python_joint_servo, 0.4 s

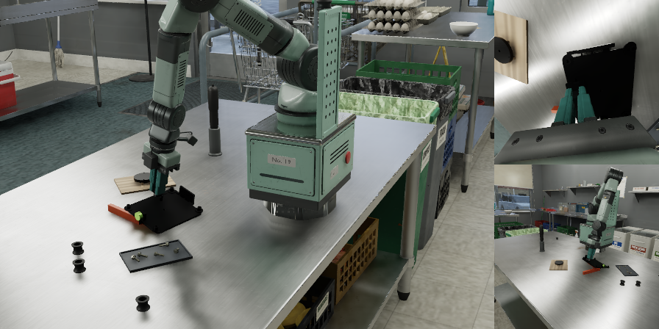R joints -59 49 -18 127 -41 -1 13, 323 204 70, 24 -6 -97, -94 23 -25, 12. Camera -629 1469 713, 44 -83 -35, -88 -47 -2
arm.servo_j([-1.026, 0.849, -0.322, 2.213, -0.724, -0.024, 0.223])
arm.gripper.move(0.012)

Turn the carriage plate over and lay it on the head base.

arm.servo_j([-0.809, 0.730, -0.155, 2.202, -0.731, 0.132, 0.171])
arm.gripper.move(0.000)
